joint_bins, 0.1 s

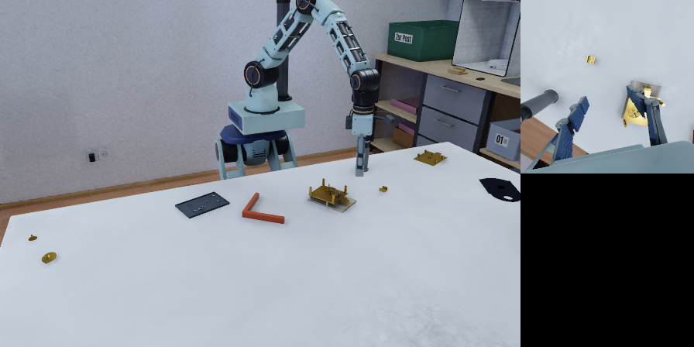R joints -29 36 -16 97 17 48 128, 524 163 101, 0 5 -100, 84 -55 -3, 86. Torso joints 305. Base. Camera 1583 -561 663, -85 30 -43, 34 94 -1

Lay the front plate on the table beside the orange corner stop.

121 131 130 121 125 131 129 193 128 128 128 128
